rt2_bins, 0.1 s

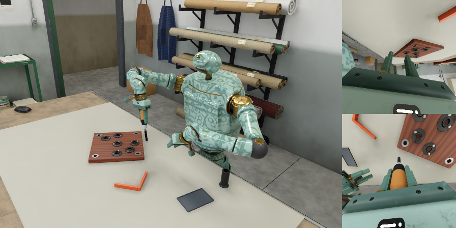R 496 -118 226, 0 21 -98, 0 -98 -21, 31. L 450 73 141, 0 -71 -70, 94 -24 24, 32. Base. Camera 1249 939 863, -61 -68 -42, -75 66 4

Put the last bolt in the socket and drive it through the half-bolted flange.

0 136 117 122 117 129 128 254 128 145 134 144 114 107 166 128 128 128
